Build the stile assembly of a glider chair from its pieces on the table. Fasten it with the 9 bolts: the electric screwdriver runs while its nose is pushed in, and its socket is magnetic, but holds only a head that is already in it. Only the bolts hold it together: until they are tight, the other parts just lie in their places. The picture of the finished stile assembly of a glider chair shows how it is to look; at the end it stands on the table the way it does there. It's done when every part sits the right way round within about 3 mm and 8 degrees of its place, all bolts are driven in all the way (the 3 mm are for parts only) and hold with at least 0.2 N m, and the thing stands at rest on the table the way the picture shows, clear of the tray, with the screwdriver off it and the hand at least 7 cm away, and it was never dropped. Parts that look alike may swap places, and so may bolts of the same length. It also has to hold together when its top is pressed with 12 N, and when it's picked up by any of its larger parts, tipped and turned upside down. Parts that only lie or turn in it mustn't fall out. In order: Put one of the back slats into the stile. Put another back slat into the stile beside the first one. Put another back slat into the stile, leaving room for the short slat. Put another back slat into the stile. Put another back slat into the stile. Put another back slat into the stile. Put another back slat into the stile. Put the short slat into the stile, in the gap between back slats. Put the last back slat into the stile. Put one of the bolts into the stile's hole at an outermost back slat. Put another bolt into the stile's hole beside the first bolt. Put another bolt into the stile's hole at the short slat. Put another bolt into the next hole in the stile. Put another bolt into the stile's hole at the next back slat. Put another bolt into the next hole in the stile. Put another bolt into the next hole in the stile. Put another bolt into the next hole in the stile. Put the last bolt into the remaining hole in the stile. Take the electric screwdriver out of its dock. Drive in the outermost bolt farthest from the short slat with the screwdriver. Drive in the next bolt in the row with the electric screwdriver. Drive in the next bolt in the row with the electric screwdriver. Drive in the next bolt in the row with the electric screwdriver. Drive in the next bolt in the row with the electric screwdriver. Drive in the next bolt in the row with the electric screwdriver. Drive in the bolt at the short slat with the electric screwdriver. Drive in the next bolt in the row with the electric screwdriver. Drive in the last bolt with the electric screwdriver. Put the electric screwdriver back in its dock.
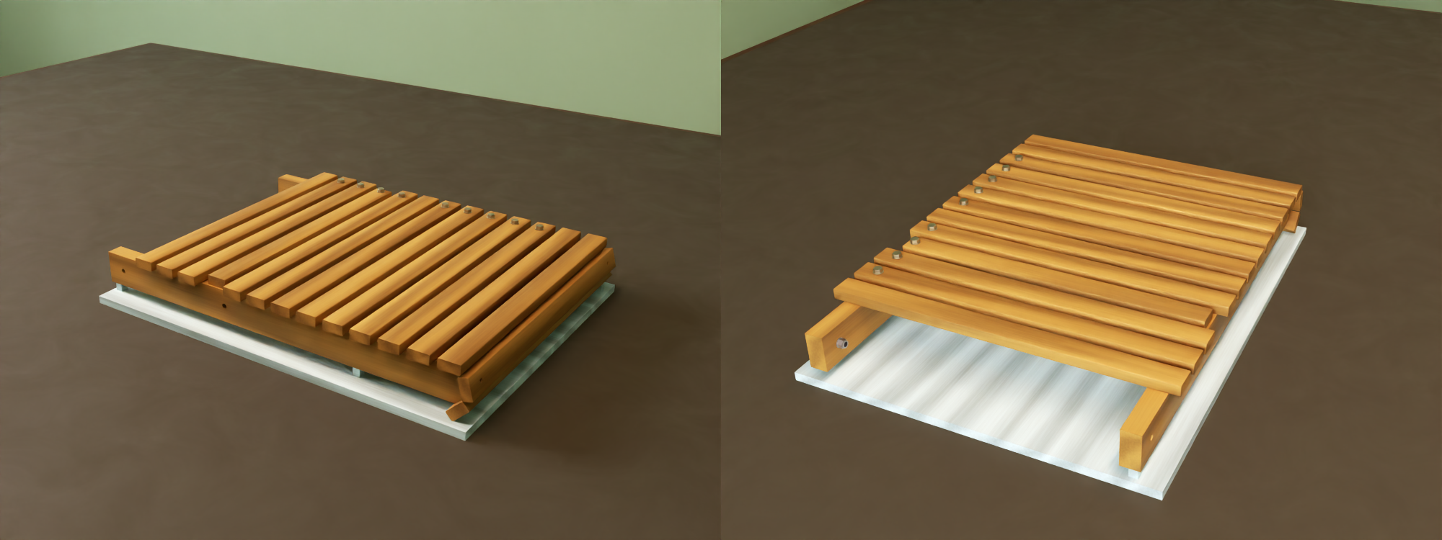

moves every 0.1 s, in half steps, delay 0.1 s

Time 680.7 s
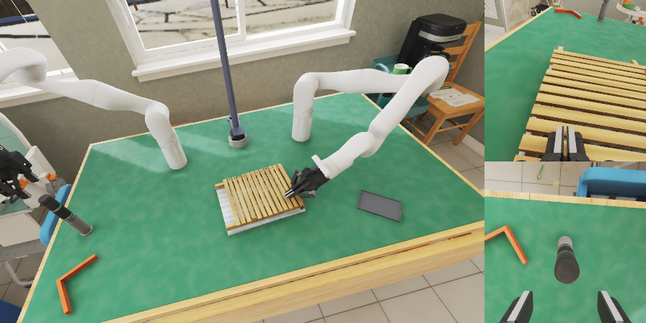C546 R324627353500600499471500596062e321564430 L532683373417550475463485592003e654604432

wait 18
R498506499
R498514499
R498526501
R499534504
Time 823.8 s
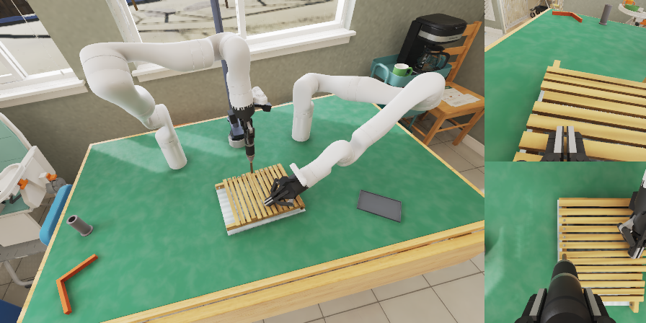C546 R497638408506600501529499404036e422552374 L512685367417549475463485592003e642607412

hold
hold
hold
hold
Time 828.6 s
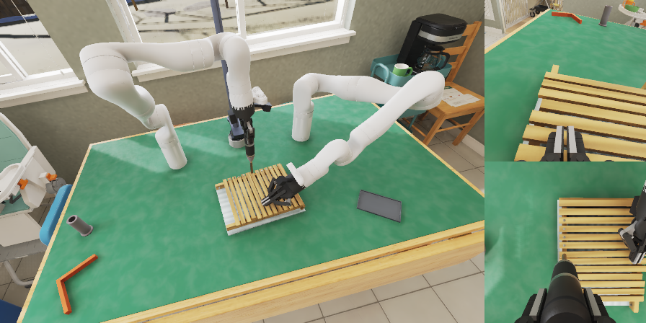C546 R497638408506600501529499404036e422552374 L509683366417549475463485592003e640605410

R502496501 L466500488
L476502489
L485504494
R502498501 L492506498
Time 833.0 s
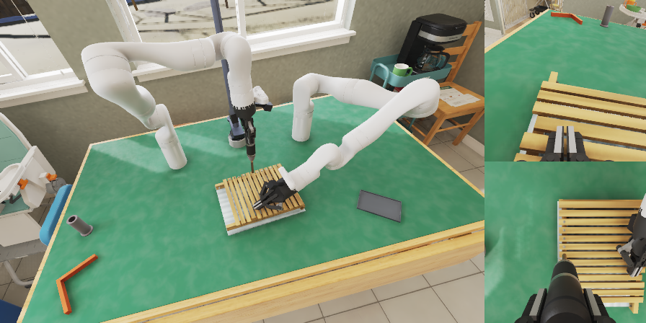C546 R498638408506600501529499404036e422552375 L502685364417549475463485592003e634607404

hold
hold
hold
hold
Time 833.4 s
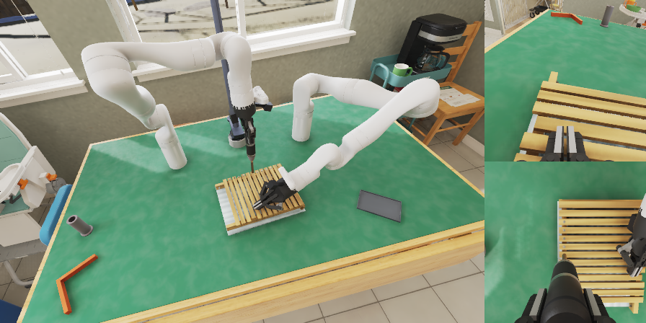C546 R498638408506600501529499404036e422552375 L502685364417549475463485592003e634607404

hold
hold
hold
hold
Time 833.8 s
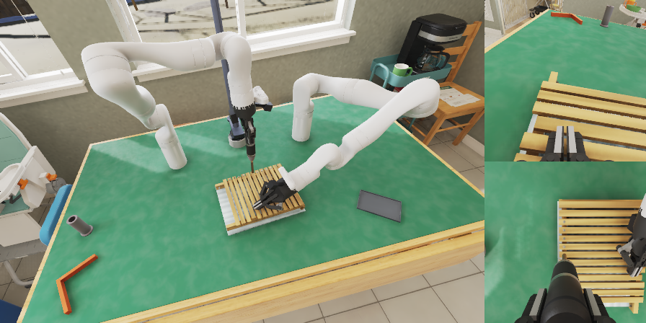C546 R498638408506600501529499404036e422552375 L502685364417549475463485592003e634607404

hold
hold
hold
hold
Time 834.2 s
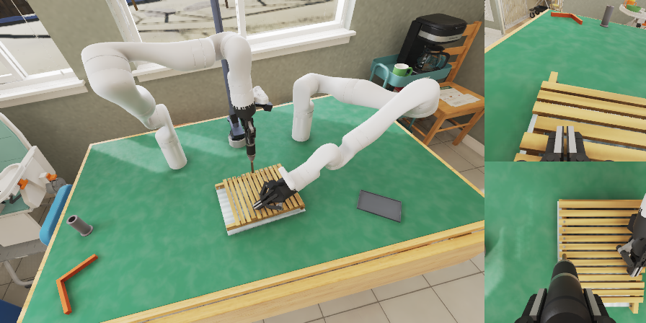C546 R498638408506600501529499404036e422552375 L502685364417549475463485592003e634607404

hold
hold
hold
hold
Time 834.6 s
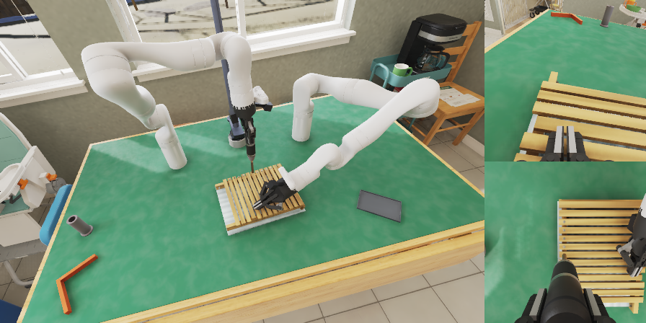C546 R498638408506600501529499404036e422552375 L502685364417549475463485592003e634607404

hold
hold
hold
hold
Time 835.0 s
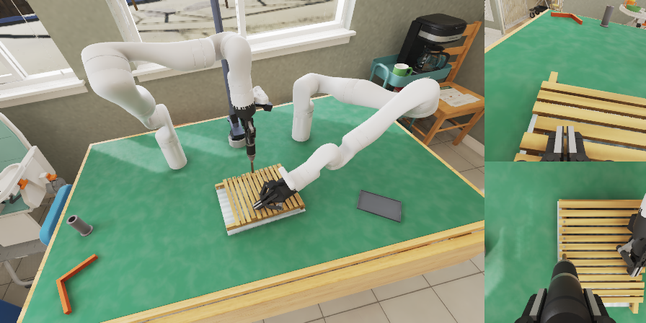C546 R498638408506600501529499404036e422552375 L502685364417549475463485592003e634607404

hold
hold
R500498500
R500500500
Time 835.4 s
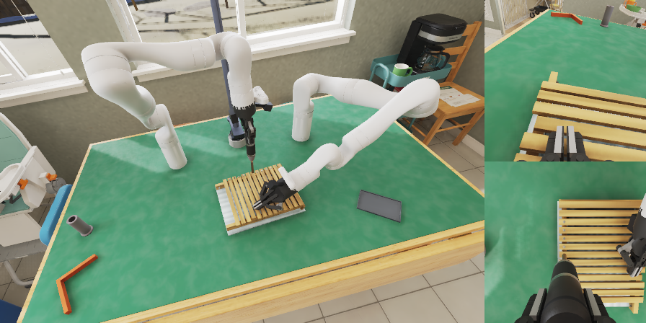C546 R498638408506600501529499404036e422552375 L502685364417549475463485592003e634607404

hold
R500502500
hold
R500502500
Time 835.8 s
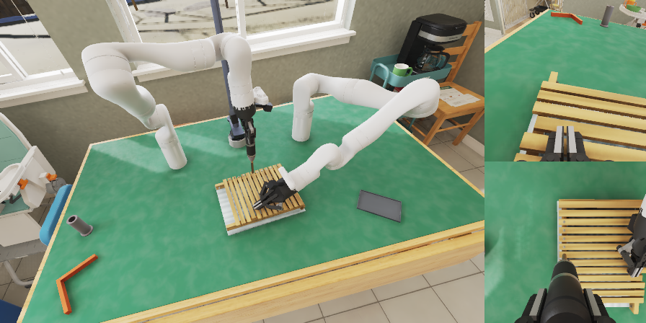C546 R498638408506600501529499404036e422552375 L502685364417549475463485592003e634607404

R500502500
R500504500
hold
R500506500
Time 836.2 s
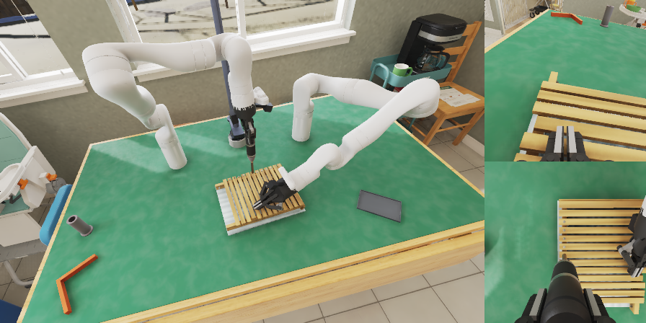C546 R498638408506600501529499404036e423552375 L502685364417549475463485592003e634607404

R500506500
R500506500
R500508500
hold
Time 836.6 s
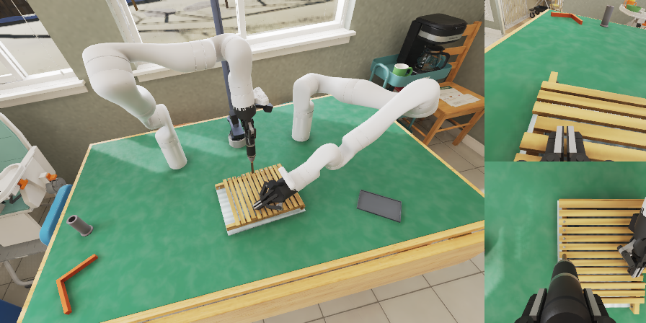C546 R498639408506600501529499404036e423552374 L502685364417549475463485592003e634607404

R500508500
hold
R500508500
R499508498
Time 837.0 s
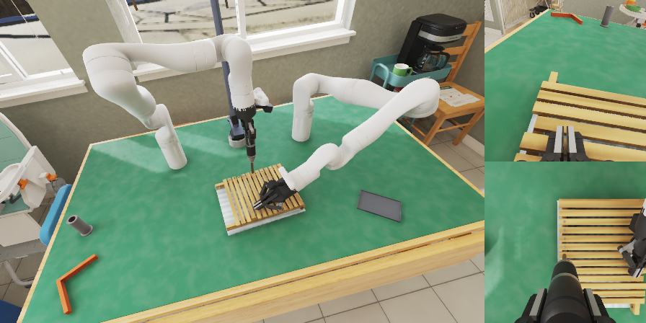C546 R498639408506600501529499404036e423552374 L502685364417549475463485592003e634607404

hold
R498508499
hold
hold
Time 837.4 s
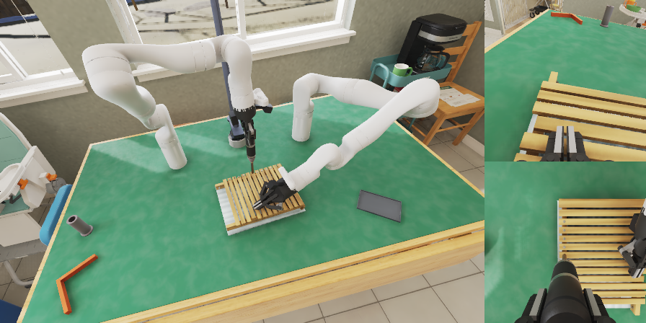C546 R498639408506600501529499404036e423552374 L502685364417549475463485592003e634607404

hold
hold
hold
hold
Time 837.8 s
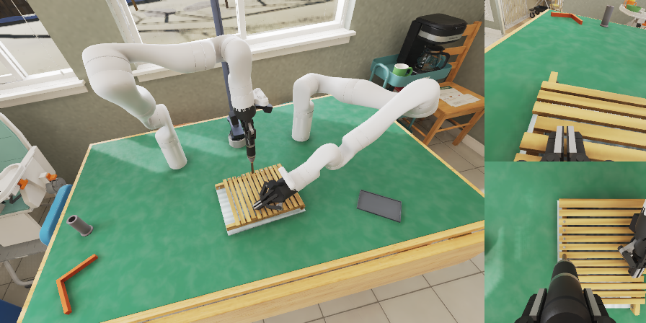C546 R498639408506600501529499404036e423552374 L502685364417549475463485592003e634607404

R500508500
hold
R500508500
hold
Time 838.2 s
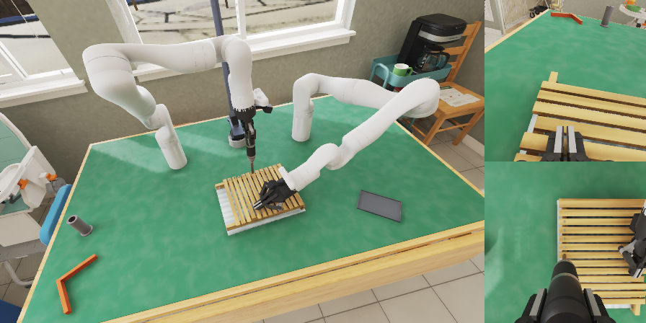C546 R498640408506600501529499404036e423552374 L502685364417549475463485592003e634607404

hold
R498508499
hold
hold
